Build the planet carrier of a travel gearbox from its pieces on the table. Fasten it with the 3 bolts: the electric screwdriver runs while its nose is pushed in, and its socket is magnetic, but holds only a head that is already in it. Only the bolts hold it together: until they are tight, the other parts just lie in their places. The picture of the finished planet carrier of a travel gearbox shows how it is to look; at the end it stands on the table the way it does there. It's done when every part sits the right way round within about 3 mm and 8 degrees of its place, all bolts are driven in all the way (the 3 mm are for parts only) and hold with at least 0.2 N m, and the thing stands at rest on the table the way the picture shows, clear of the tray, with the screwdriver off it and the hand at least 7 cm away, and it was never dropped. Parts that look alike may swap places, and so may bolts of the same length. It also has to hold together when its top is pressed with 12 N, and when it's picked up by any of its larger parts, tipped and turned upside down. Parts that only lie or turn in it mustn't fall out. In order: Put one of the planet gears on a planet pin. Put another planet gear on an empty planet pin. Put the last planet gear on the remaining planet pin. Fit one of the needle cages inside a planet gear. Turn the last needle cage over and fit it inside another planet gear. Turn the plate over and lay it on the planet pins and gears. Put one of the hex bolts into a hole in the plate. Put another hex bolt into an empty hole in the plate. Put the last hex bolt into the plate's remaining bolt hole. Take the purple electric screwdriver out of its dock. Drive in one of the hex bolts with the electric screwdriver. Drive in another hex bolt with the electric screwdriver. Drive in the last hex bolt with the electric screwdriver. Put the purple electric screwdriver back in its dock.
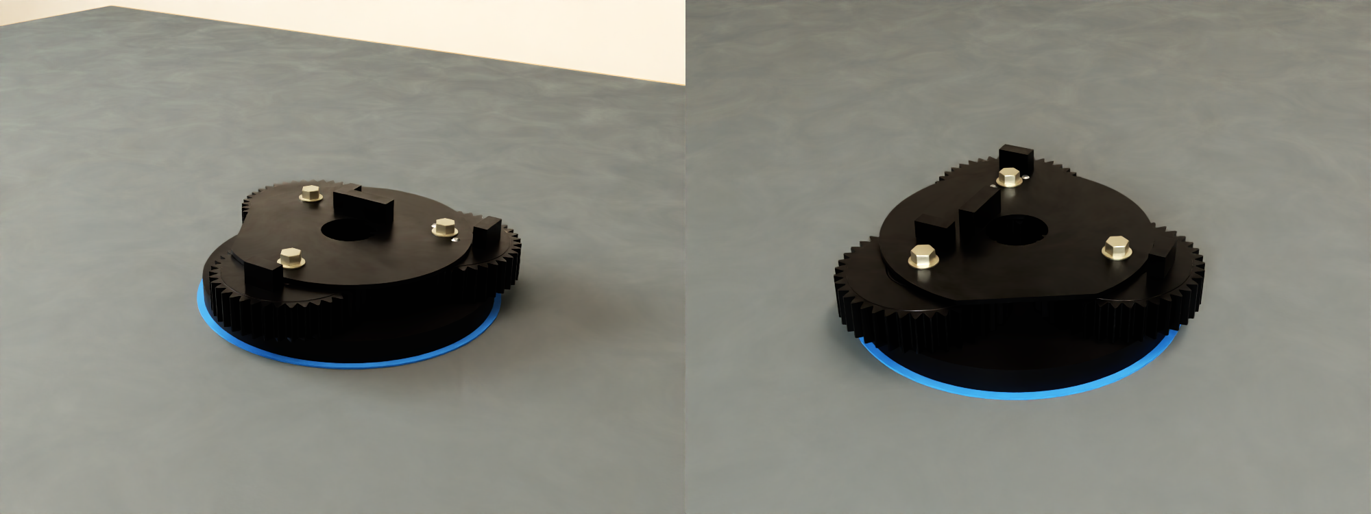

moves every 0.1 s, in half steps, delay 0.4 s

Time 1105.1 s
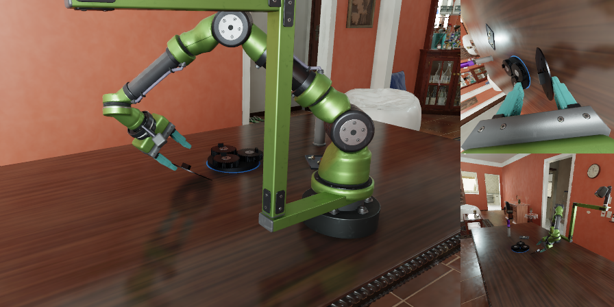C520 R467585479552571548447571453064e501503438

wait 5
R497508499498500501500
R496518498497500502500
R495526496495500503500
R494530494494500506500
R496532493494500506500
R496530493494500506500
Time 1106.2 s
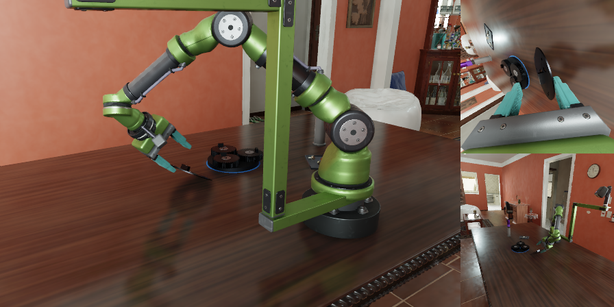C520 R467586479552571547447570452064e501503438

R495526496494500506500
R496522498494500506500
R498520497494500506500
R498520497494500509500
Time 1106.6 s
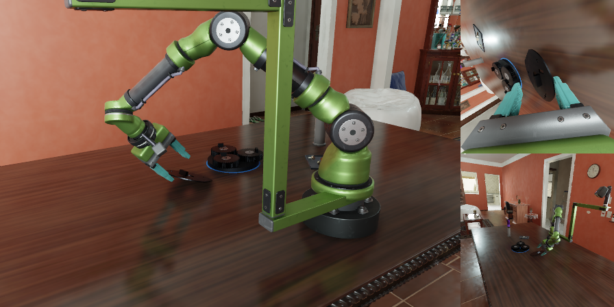C520 R465593477549575544444566449064e500504440

R496518498492500510500
R496514498491500511500
R496512498487500513500
R495508496487500516500
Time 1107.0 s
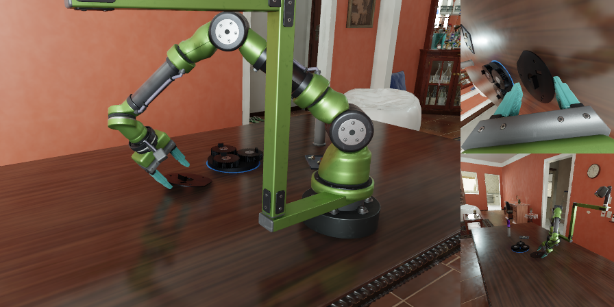C520 R464599477544580540440560446064e500505442

R493504493487500513500
R492502491491500508500
R492502491496500505500
R491502494498500504500
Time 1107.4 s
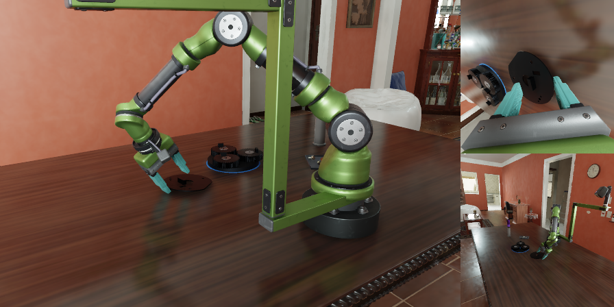C520 R464601476537586534436550442064e501503444

R494502494
hold
hold
hold
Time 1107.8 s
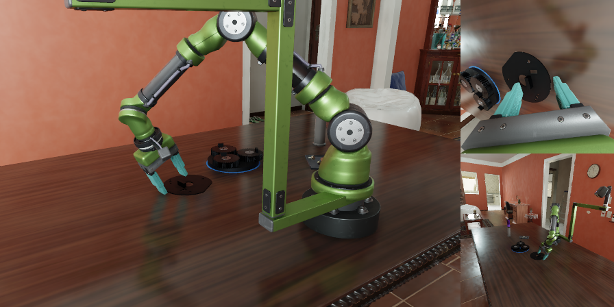C520 R462602474531590529433543439064e503501446

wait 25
R500492500
R500482500500500500495
R502470503497500502500
R503460505493500507475
R511474509483500518500
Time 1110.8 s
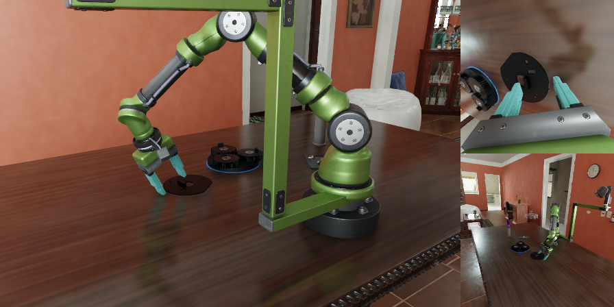C520 R461602474531591529433542439064e503501446

R520502515472500531473
R521518517469500533500
R516518513474500529500
R511514509481502522500
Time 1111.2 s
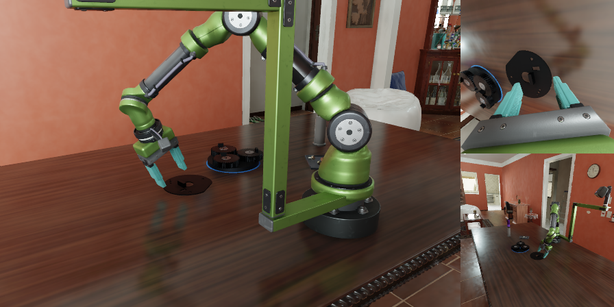C520 R462596474529592526432539438061e507497447

R507508507488502515500
R503504505494500509500
hold
hold
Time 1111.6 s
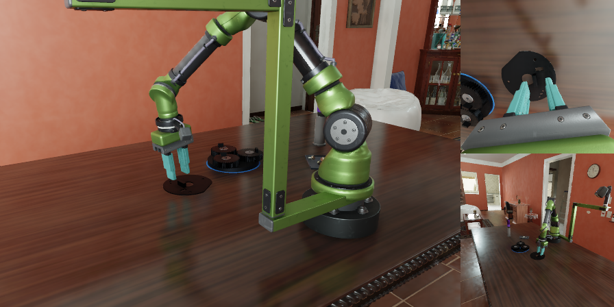C520 R466598478505600505426507433034e520490457

hold
hold
hold
hold
